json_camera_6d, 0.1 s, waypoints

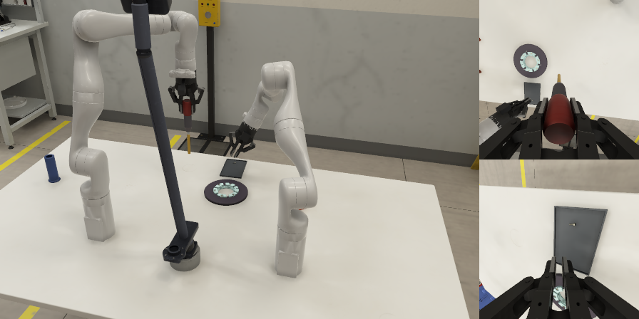R -18 -34 1886, -46 79 40, 88 46 11, 9. L -195 -195 1626, -2 87 50, -100 -6 6, 34. Camera 991, 2 -87 -49
{"right": {"position": [-0.018, -0.034, 1.886], "rotation": [0.094, -0.402, 0.911, 0.882, 0.457, 0.111], "gripper": 0.009}, "left": {"position": [-0.195, -0.195, 1.626], "rotation": [-0.085, 0.496, -0.864, -0.996, -0.061, 0.063], "gripper": 0.034}}

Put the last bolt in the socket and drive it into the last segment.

{"right": {"position": [-0.022, -0.040, 1.897], "rotation": [0.238, -0.344, 0.908, 0.880, 0.472, -0.051], "gripper": 0.010}, "left": {"position": [-0.196, -0.196, 1.626], "rotation": [-0.081, 0.494, -0.866, -0.996, -0.058, 0.061], "gripper": 0.024}}
